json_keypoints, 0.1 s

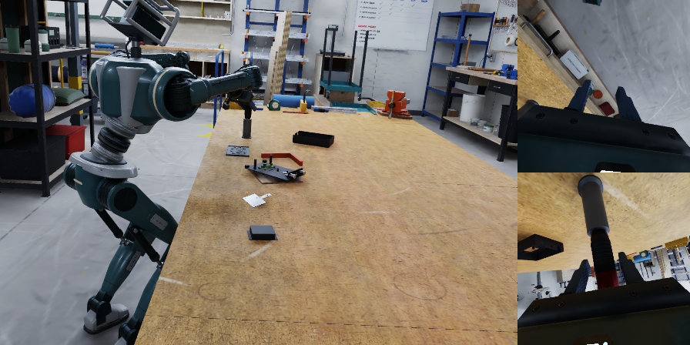R 652 31 146, 78 13 -61, -17 99 0, 52. L 442 270 142, 0 -1 -100, 0 100 -1, 46. Base. Camera -909 -1506 511, 70 65 -30, 69 -72 6
{"right": {"points": [558.3, 15.1, 219.5, 657.8, -4.9, 146.0, 645.7, 66.4, 145.8]}, "left": {"points": [441.8, 270.6, 262.0, 441.9, 303.1, 141.8, 441.7, 236.7, 142.2]}, "base": [0.0, 0.0, 0.000]}

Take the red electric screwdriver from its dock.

{"right": {"points": [561.6, 15.8, 217.0, 661.1, -4.2, 143.5, 649.1, 67.1, 143.3]}, "left": {"points": [441.7, 270.6, 262.0, 441.8, 303.1, 141.8, 441.6, 236.7, 142.2]}, "base": [0.0, -0.1, 0.000]}
